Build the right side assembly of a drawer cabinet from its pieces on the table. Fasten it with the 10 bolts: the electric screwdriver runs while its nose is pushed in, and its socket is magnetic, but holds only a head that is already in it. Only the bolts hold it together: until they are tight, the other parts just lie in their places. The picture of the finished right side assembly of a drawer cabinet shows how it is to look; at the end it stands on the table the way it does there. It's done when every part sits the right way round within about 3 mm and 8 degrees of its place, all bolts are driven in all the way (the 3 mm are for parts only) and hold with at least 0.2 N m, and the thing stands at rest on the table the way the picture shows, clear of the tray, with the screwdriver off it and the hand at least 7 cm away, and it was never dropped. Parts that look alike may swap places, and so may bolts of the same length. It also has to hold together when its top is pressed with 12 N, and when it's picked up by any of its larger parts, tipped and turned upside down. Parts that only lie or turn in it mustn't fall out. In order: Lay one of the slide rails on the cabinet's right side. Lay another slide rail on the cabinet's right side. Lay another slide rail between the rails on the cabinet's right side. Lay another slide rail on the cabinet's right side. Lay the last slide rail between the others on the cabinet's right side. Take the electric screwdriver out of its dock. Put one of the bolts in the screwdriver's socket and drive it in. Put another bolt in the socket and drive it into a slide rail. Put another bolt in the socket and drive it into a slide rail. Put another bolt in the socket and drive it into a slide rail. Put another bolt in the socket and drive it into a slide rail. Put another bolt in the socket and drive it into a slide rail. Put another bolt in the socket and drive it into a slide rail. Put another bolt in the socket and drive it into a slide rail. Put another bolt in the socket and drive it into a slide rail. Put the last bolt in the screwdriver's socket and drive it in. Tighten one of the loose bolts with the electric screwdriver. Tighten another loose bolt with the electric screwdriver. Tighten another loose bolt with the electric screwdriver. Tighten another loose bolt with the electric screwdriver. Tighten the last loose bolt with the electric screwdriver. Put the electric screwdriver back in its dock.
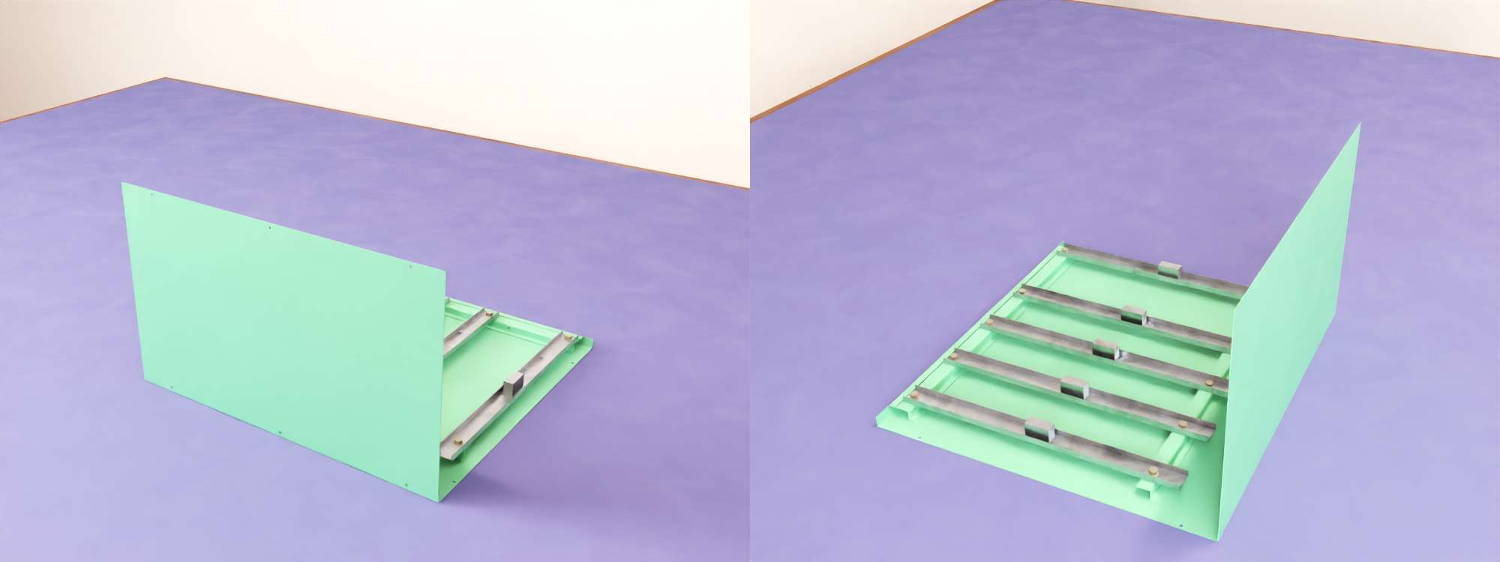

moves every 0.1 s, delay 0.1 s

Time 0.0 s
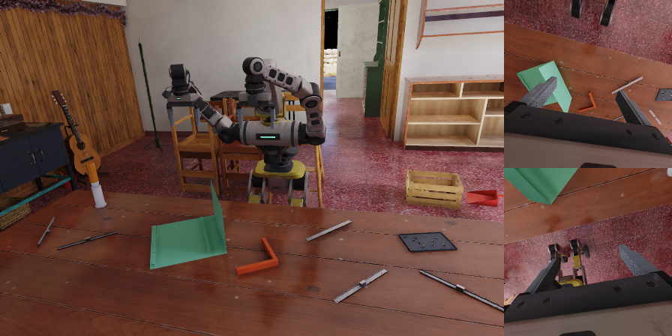C522 R423581580499600500403500526110e414553647 L500577538500600500597500474110e554556571

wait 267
R500498500 L500498500
R500491500e500491500 L500491500e500491500
R500483500e500482500 L500483500e501482500
R500476500e499475500 L500476500e501475499
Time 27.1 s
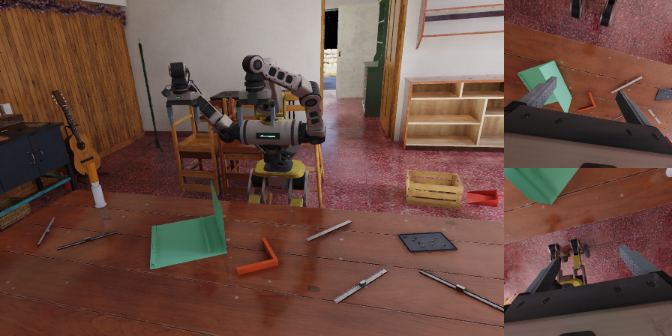C522 R423578580500600500403500526110e414552646 L500574537500600500597500474110e554555571

R500473500e499472500 L500473500e501472499
R500471500e499469501 L500471500e501469499
R500471500e497468501 L500471500e502467498
R500474500e496470501 L499474500e503469496
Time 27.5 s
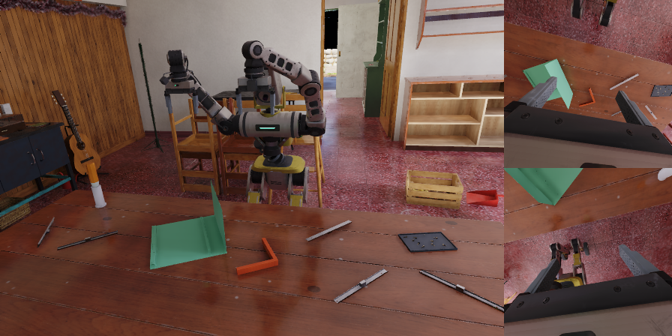C522 R423566580499600500403500526110e415541646 L500563538500600500597500474110e553544572

R500481500e494474501 L499480499e504473495
R500489500e494482502 L499488499e505481494
hold
hold
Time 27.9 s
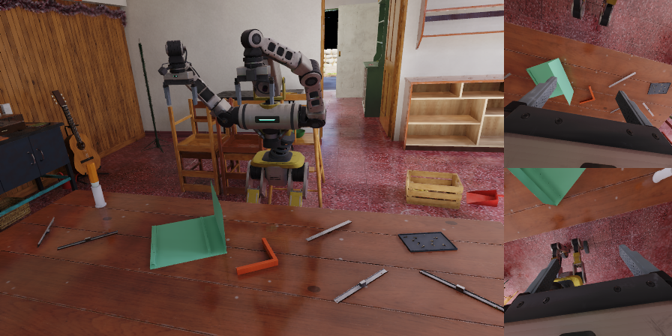C522 R423559580499600500403500526110e414531647 L500555538500600500597500474110e554534571

hold
hold
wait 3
B500500502
R502500497500499500500 L503500500500499500500 B498500508
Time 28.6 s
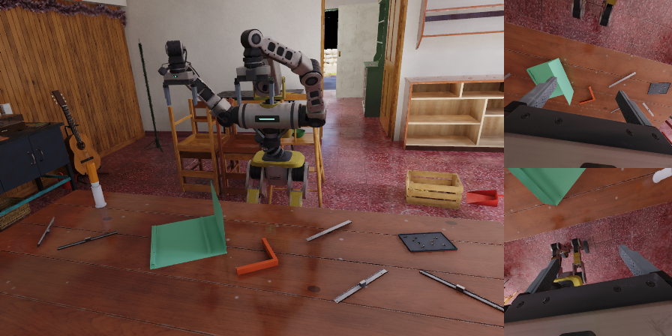C522 R423559580500600500403500526110e414531646 L500555538500600500597500474110e554534571

R505500493500498500500 L507500499500498500500 B496500518
R509499490500497500500 L513499498500497500500 B493500528
R511499488500496500500 L516499498500496500500 B491500537
R511500488500496500500 L517500499500496500500 B489499545
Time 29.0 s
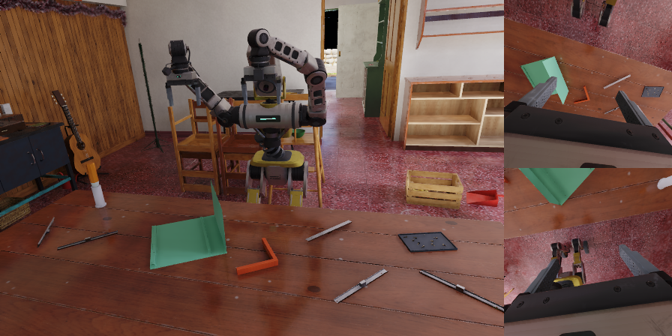C522 R431559573500600500401500517110e417530637 L511555538500600500599500484110e565534576

R511500489500496500500 L516500500500496500500 B487499552
R511500490500496500500 L514499500500496500500 B486499559
R511499491499497500500 L514499501500497500500 B484499566
R511500492499497500500 L513500502500497500500 B483499571
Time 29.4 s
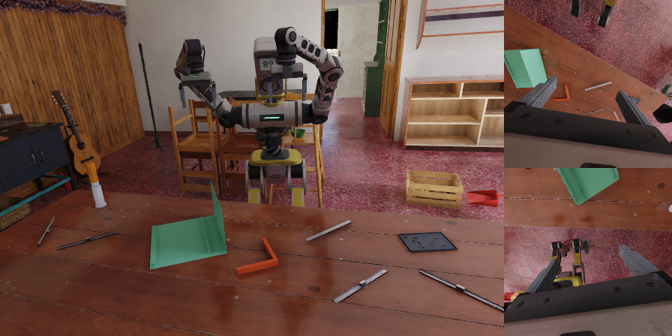C522 R447559563500600500400500497110e422529626 L533555543500600500600500503110e579533588

R510500494500497500500 L511500503500497500500 B482499575
R509500496500498500500e504502491 L509500503500498500500 B482499579
R507500496500498500500 L507500502500498500500 B481499581
R505500498e500503493 L505499502 B480498582
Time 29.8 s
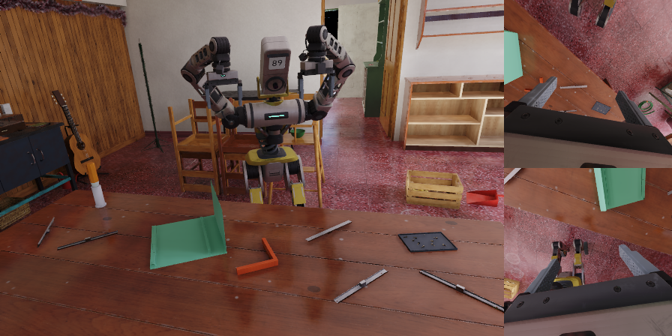C522 R478559554500600500405500468110e437529605 L565555561500600500595500532110e600533619

R503500500 L503499502 B480498582
R500500500 B481499581
R499500500 L499500499 B482499578
R497500500 L498500498 B482499574
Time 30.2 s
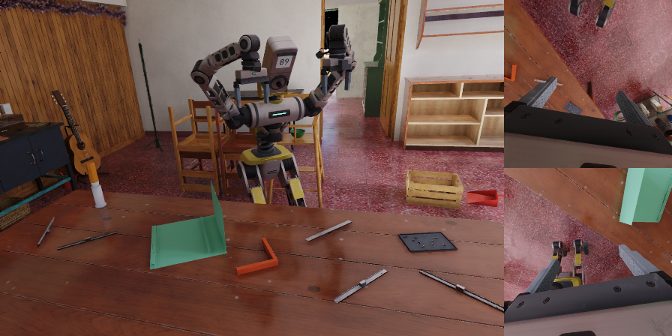C522 R501559554500600499415500448110e447530596 L584555581500600500585500552110e606533642

R494500500500501500500e496498505 L495500497500501500500 B483499570
R492500500500502500500 L493500495500502500500 B484499565
R491500500500502500500 L494500493500502500500 B486499559
R489500499500503500500 L493500492500502500500 B488499551
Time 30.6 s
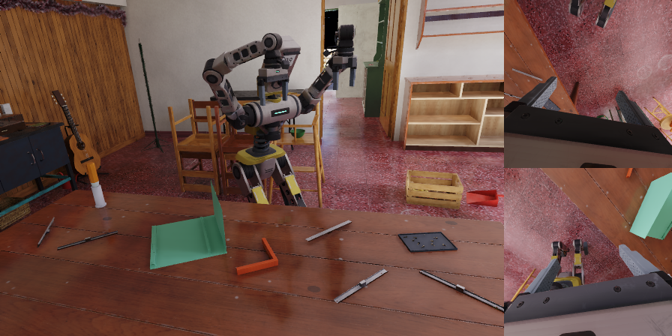C522 R522559561500600499428499431110e461529590 L597555604500600500572500570110e604533670

R487500498500503499500e490500505 L491500491500503500500 B490499543
R486500498500503499500 L491500489500504500500 B492500535
R485500498500504500500 L491500488501504500500 B494500526
R484500497500504500500 L491500488501504500500 B496500516
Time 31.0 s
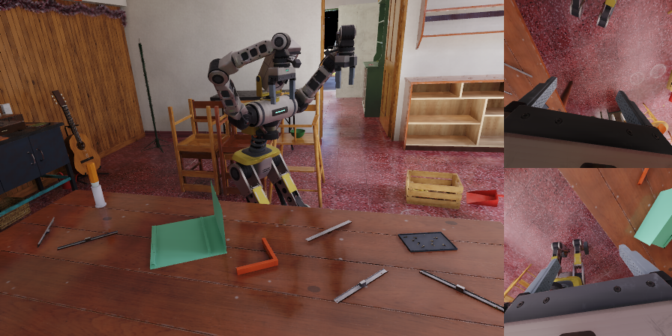C522 R527559565501600499434500425110e464530588 L600555614500600500566500575110e598534678

R483500497500504500500 L490500487500504500500 B499500507
R485500498500504500500 L491500489500504499500 B506500508
R494500499 L497501495500502500500 B517500519
R509501499500498501500 L506501504500498500500e502497507 B530501535
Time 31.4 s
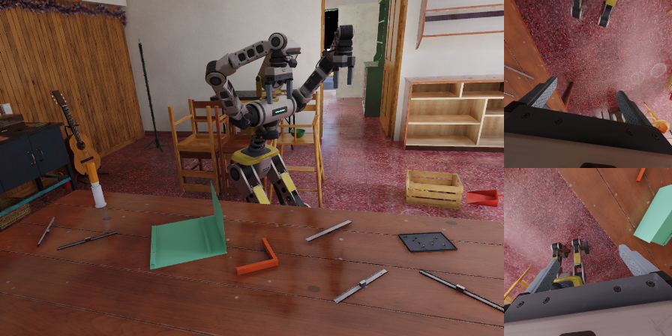C522 R525559564501600499432500427110e464531585 L598555612501600500568499573110e597534675

R521501501500495501500 L513501512500495501500 B542502548
R524501504500494501500 L514501517500494501500 B551503559
R521500504500495500500 L511501517500495500500 B558504567
R517500505500495500500 L507500514500496500500 B562504572
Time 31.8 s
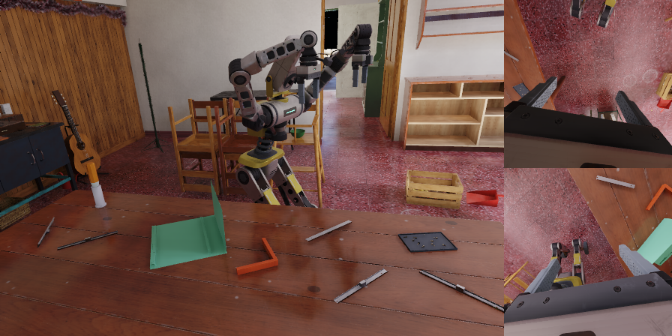C522 R564559557500600499449499414110e504529566 L626555619500600500550500586110e616533684

R512500504 L505500510500497500500 B562504572
R506500502500498500500 L502500505500498500500 B560504570
R500499501 L499499501 B555504565
R495500499500501500500 L498499497500501500500 B548503556
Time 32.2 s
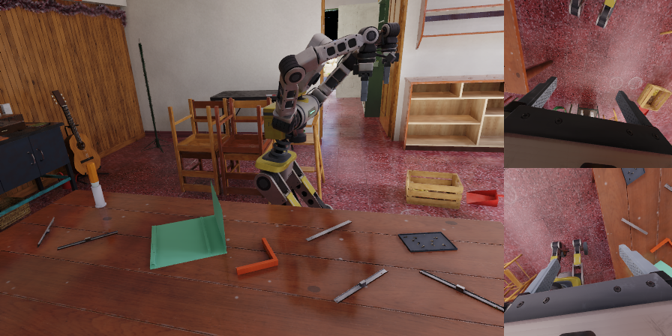C522 R614559556500600499473499404110e551529552 L658555632500600500527500596110e633533692

R489500495500503500500 L497500491500503500500 B538502544
R484499490500505499500 L496499485500505500500 B526501531
R481499488500506499500 L496499480500506500500 B513500516
R478499486500506500500 L495499477500506499500 B507500501
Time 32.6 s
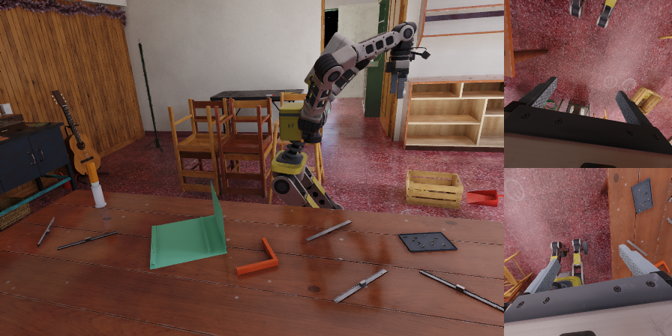C522 R635559558500600499480499402110e568529547 L673555637499600500520500598110e640534692

R476499485500506500500 L494499475500506499500 B514499487
R479500485500507500500 L496500475500506500500e493500474 B528499475
R483502486500506500500 L499503477501506501500 B543499465
R485502489501505501500 L498502481501506500500e490500479 B554498457
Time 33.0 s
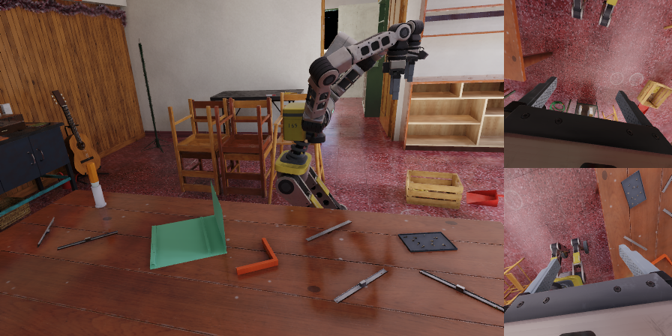C522 R629559548501600499468499405110e563532542 L676555622500600500532500595110e646534677

R486500493500504500500 L496501485500505500500 B560497451
R489500495500504500500 L497500488e491500488 B561497449
R493500498 L497500493500501500500 B558497451
R498500500 L499499499 B552498456
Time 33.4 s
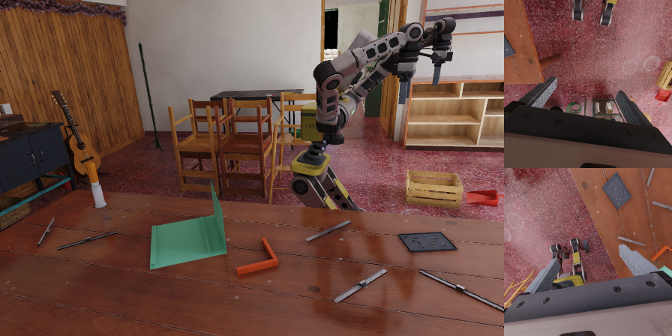C522 R631559526501600499447500415110e566534531 L694555587500600500552500585110e673535643

R503500501500499500500 L501499504 B543499464
R509499503500497500500 L504499509499498500500 B531499474
R513499505500496500500 L506499513499496500500e511499515 B517499486
R515499505500496500500 L506499515500495500500 B505500494
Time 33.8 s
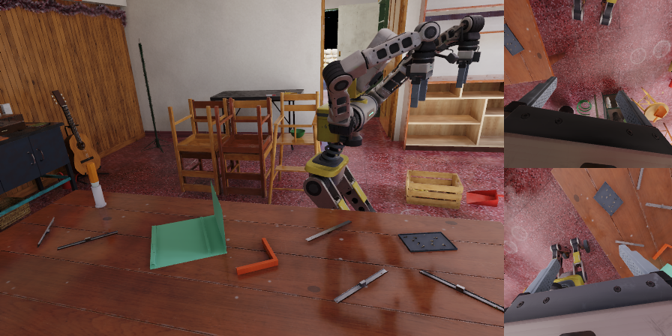C522 R637559515500600500441500419110e573533527 L705555571500600500559500581110e688534633

R513499505499496500500 L505499514500496500500 B502500493
R506499503 L502499507 B505500485
R497501498500501500500 L499500496500501500500 B511500476
R490502495501503500500 L495501488501503500500 B515500468
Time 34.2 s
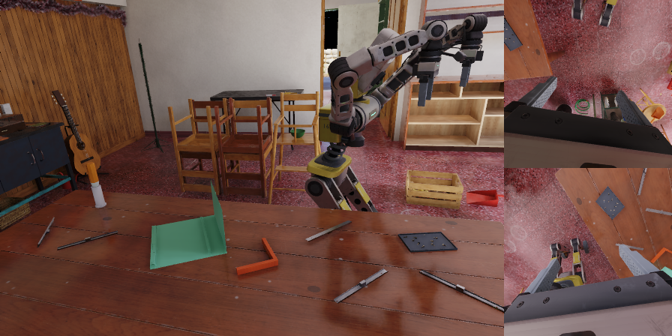C522 R640559515500600499443499418110e574532528 L706555573500600500557501582110e691533635

R486500496500504500500 L493501488500504500500 B518499460
R485499498500504500500 L492500489500503500500 B521499453
R486500498500503500500 L492500490500503500500e487500489 B524499446
R488501498500503500500 L492501490500503500500 B527499440
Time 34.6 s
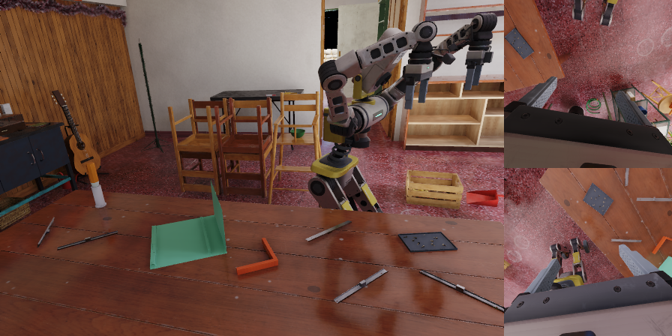C522 R627559507500600499430500429110e565534528 L702555553500600500570500572110e694535616

R488500500500503500500 L493500491500503499500e486499492 B529498434
R489500501500503500500 L492500492500503500500 B531498429
R490500501500502500500 L492500493500503500500e485500494 B533498425
R492500501500502500500 L494501495 B534498422
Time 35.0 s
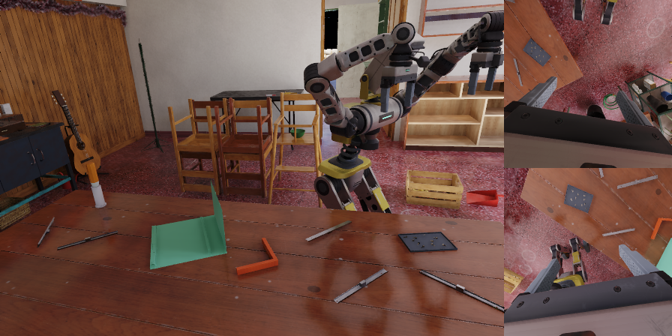C522 R608559499500600499415500448110e552536532 L692555526500600500585500553110e693535589

R493500502500502500500 L495499497500502500500e486501497 B535497420
R494500502 L495500498 B536497418
R495500501501501500500 L488498499499504502500e488500500 B537497417
R498500501 L485498500499505502500 B537497416
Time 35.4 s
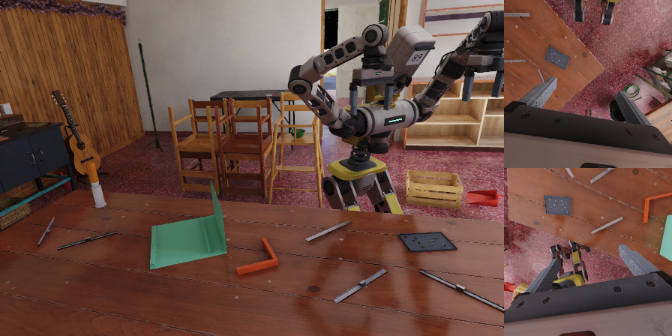C522 R586559495500600499404500472110e540537540 L674555498500600500596500528110e687535560

B536497417
L499500501500500500500 B535498419
R502500499 L515503496500495498500 B534498422
R503499498500499501500 L516502495e512499498 B532498426
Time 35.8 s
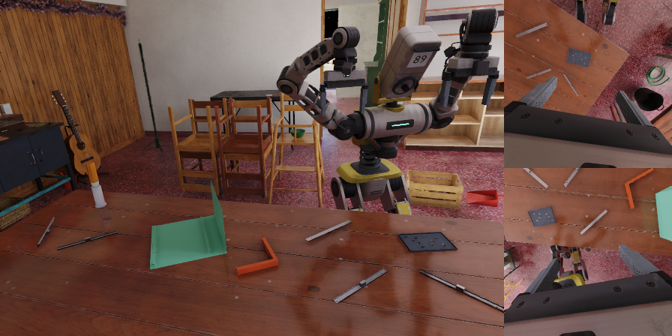C522 R565559495500600500400500497110e532537550 L648555477498600500600502499110e677536533

R503500496 L509501498500497499500 B531498430
R504500496500498500500 L504500501500498500500e512499497 B529498434
R505500495 L506499501500498500500 B526498439
R506500493500498500500 L509500499500498500500e515499494 B523499446
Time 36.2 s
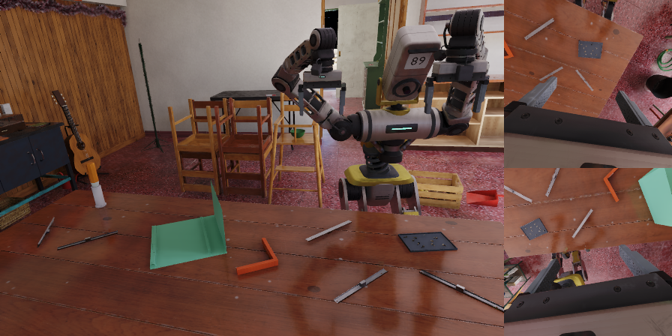C522 R550559497500600500401500517110e529536558 L630555462500600500599500483110e670535511

R506500492500497500500 L510499500500497500500 B521499453
R507500490500497500500 L512500499500497500500e517500493 B518499460
R507500490500497500500 L511500498500497500500 B514500468
R508499490500497500500 L512500498500497500500e517500493 B510500476
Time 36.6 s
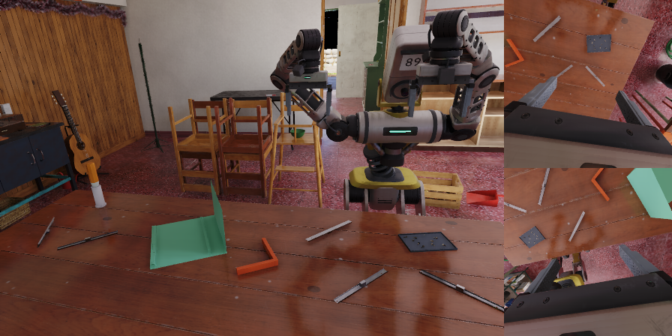C522 R541559498500600500404500527110e528535562 L617555454500600500596500473110e666534494

R509499489499496500500 L514499498500496501500 B507500484
R508500488500496500500 L514500498500496500500 B504500492
R508500488500497500500 L513500498500497500500e515500495
R507500490500497500500 L512499498500497500500
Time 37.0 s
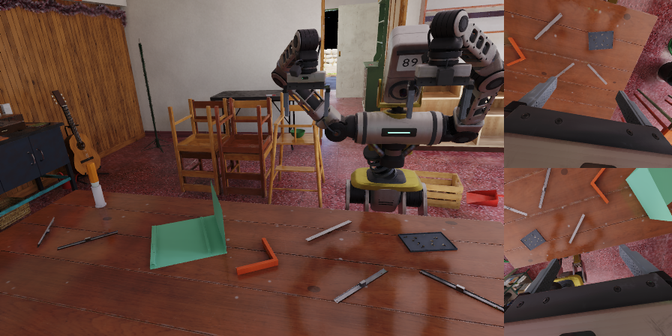C522 R540559494500600500404500527110e530532559 L616555451500600500596500474110e670534486

R505500494 L509500499
R502500497500499500500 L503500500500499500500
R501500498 L501500500
hold
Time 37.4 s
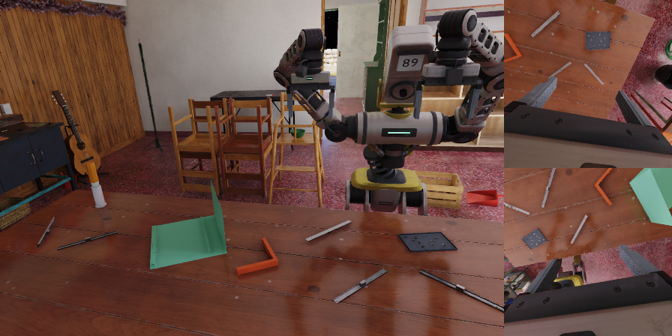C522 R542559492500600500403500524110e531532557 L619555451500600500597500476110e673534486

R500500500
hold
hold
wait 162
R498500500499501500500
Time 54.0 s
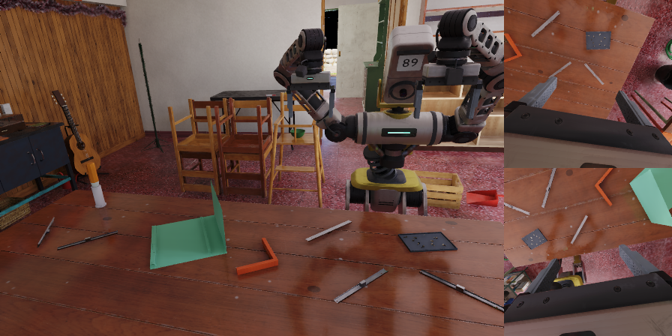C522 R542559491500600500403500524110e531532557 L620555450500600500597500476110e673534486

R496499501498503499500
R493499502498506499500
R489499503497508498500
R486499504495510498500
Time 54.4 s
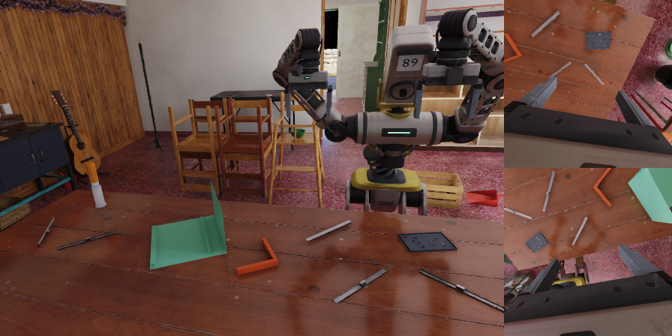C522 R539559492501600497405502532110e529533560 L620555450500600500597500476110e673534486

R484499505494512497500e488511512
R482500505494514496500
R479501506494516495500
R477502507493518495500e485518515
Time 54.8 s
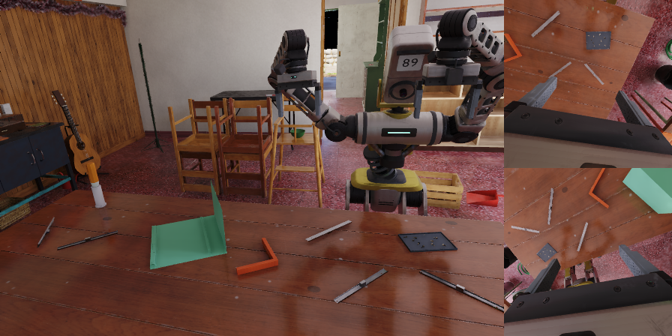C522 R533559494505599488412510547110e526537564 L620555450500600500597500476110e673534486

R476503507492520493500
R475505507492521492500
R474506506492522491500e484527516
R474508505492523489500
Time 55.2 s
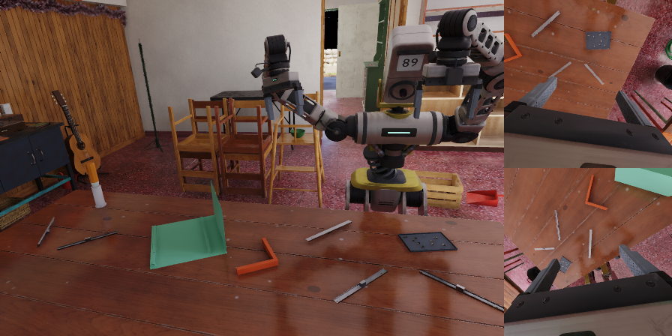C522 R522560497510596474432526569110e519545571 L620555450500600500597500476110e673534486

R473512504492524487500
R474514503492525485500
R476516501492525483500
R479518497492524482500
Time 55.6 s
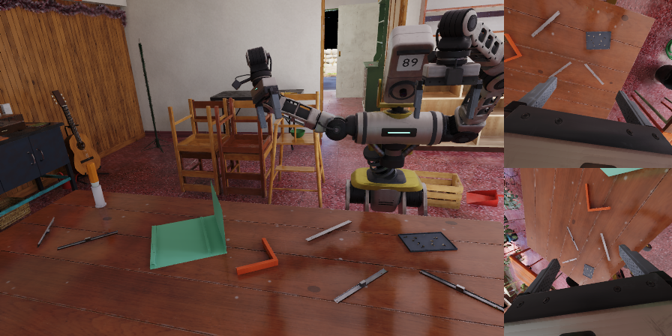C522 R509566499518587455474548584110e511564578 L620555450500600500597500476110e673534486

R482520493493524480500
R485521489494523478500
R488521484495522476500
R493520479496521475500
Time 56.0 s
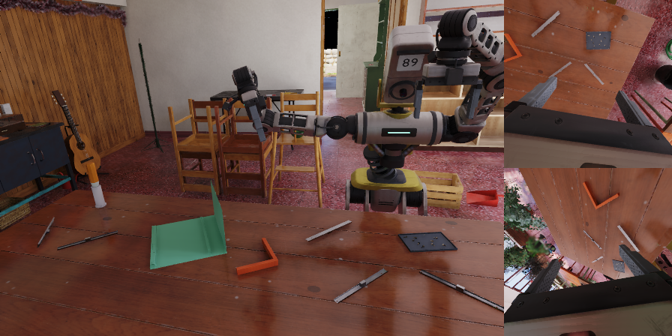C522 R503574495525576441515558580110e507580577 L620555450500600500597500476110e673534486

R498519475496519474500e498546479
R504517470497517473500e501548471
R511516463498516471500e504544465
R519518456502514470500e508539461
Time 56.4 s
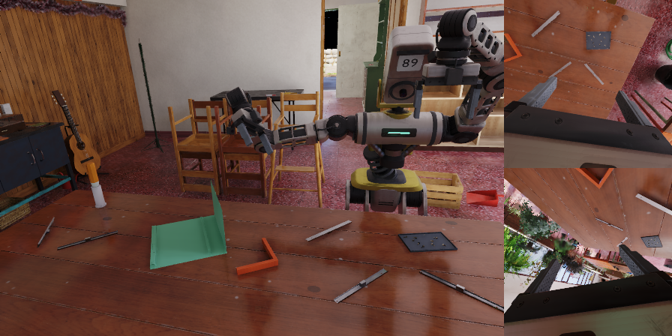C522 R503582483535560428557547567110e506599568 L620555450500600500597500476110e673534486

R529525447508511469500e511533455
R538531443513507472500e513524454
R546532445516504477500
R550531451517502483500
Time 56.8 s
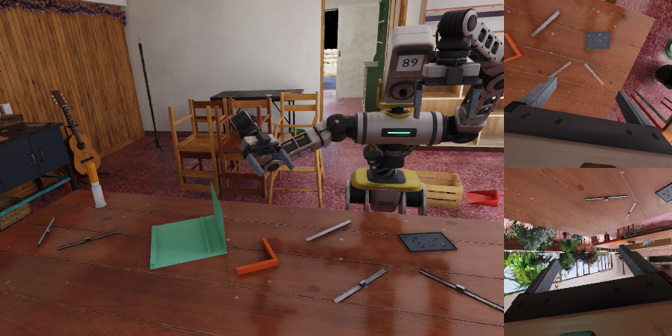C522 R517593461549552430579508561110e510613549 L620555450500600500597500476110e673534486

R553530457518499488500
R553530464517496493500e514499464
R552530471516494497500e512495468
R548530478516493500500e513492470
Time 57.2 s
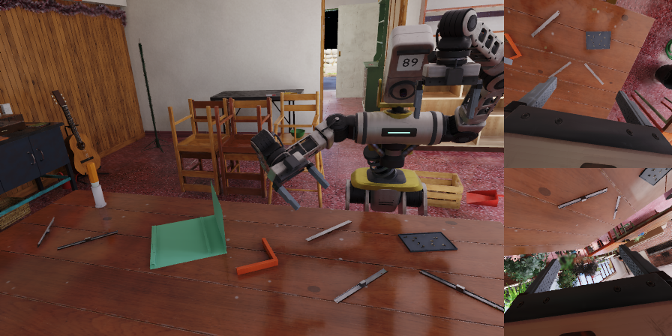C522 R540606443560560446576480562110e516615532 L620555450500600500597500476110e673533486

R545529482515493503500e514490471
R543527486514494506500e514487473
R540526489514494508500e514486474
R535524491513495509500e514485475
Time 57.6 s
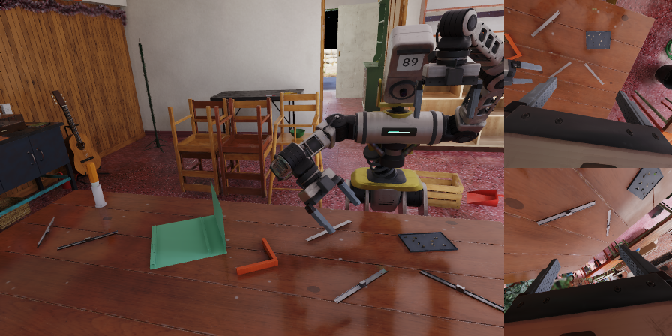C522 R562619435559575470571469563110e524609516 L620555450500600500597500476110e673533486

R529523493512496510500e515485477
R524520495510497511500e515483480
R520518496509498512500e515483482
R515517497508499513500e514483483
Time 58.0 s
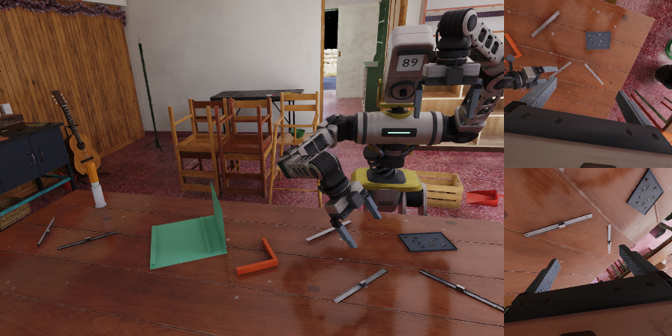C522 R572627432549586484572470562110e529604509 L620555450500600500597500476110e673534486

R510515497507499514500e514483485
R506512497506500513500e514483486
R504510498505501513500e513483488
R501508498504501513500
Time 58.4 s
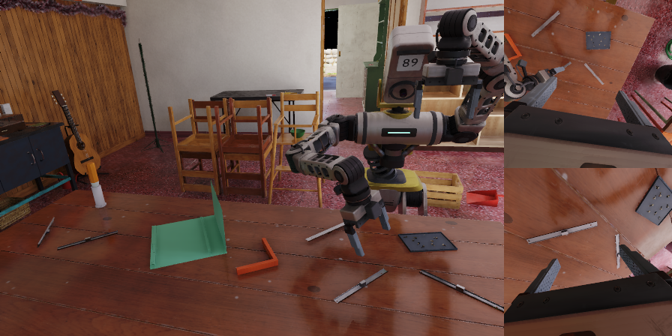C522 R576634431532595494577478559110e535597502 L620555450500600500597500476110e673534486

R498505497503501512500e511485491
R496504497502501511500 Le500501500
R495502497502502510500
R495501497501502509500e509489495
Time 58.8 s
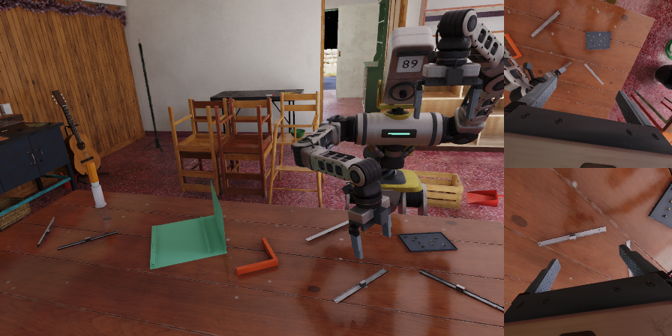C522 R575636430514599498581489557110e540590498 L620555450500600500597500476110e672534486

R495502498501501508500 Le500501500
R495500498500501507500e506491497
R496500498500501506500 Le498502501
R496498498500501504500
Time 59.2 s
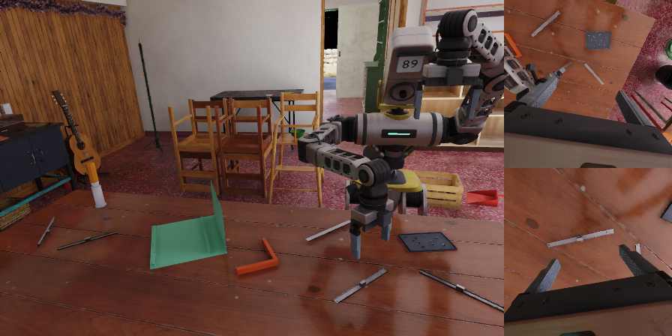C522 R573637429503600499583498555110e543587496 L620556450500600500597500476110e672535486

R498499499500501502500
hold
hold
hold
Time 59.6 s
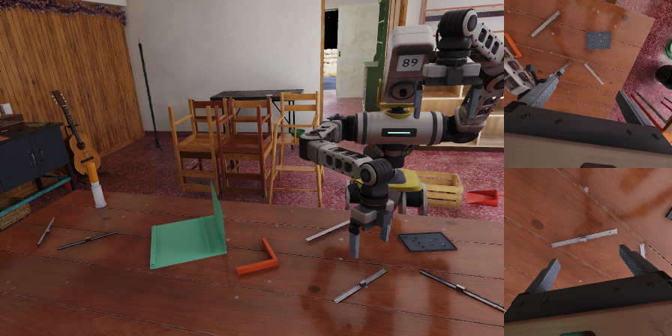C522 R572636428500600499584500554110e544584495 L620555450500600500597500476110e673534486

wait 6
R500500500500500500481 L500500500500500500481
R500503500 L501502498500497500500
R500508500500500500470 L502505495500492500470
R500517500 L503514490500484500500
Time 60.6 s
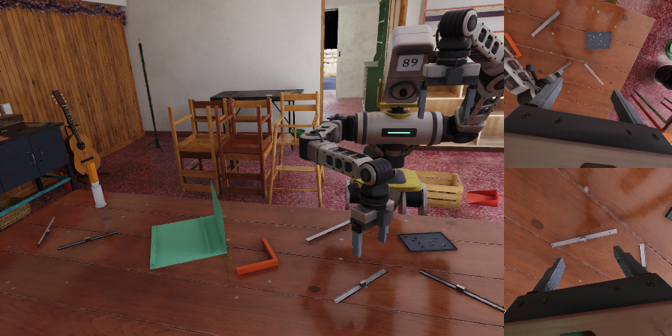C522 R572637428500600499584500555077e544585495 L620556450500600500598500479077e674534485

R500527500500500501481 L504525486500476500481
R500532500 L505536484500471500500
R500530499500500500481 L506542482500469500481
R500522499 L506544482500469500500e514508491
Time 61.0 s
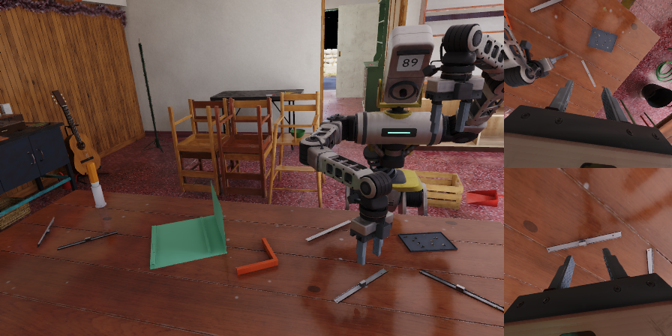C522 R572647428499600499584501555053e544589495 L621566445500600500600500510053e678536482

R500513500 L506545483500468500500
R500506500 L505545484500468500500
L505547484500468500500
L505547483500468500500
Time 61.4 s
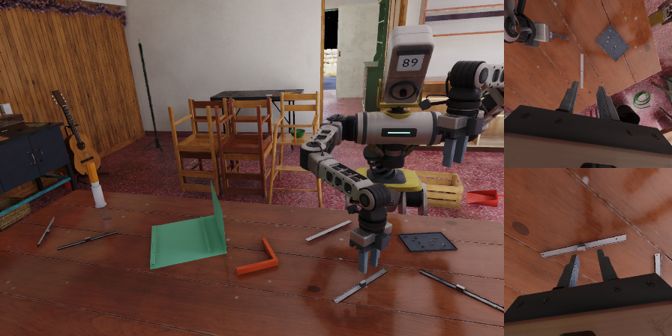C522 R572653428500600499584501555034e545593495 L624585437500600501584499554034e682540478

R500500500 L506547484499468500500e503510492
L506546486499468500500e504514490
L505546487500468501500
L504547487500468501500e504524485
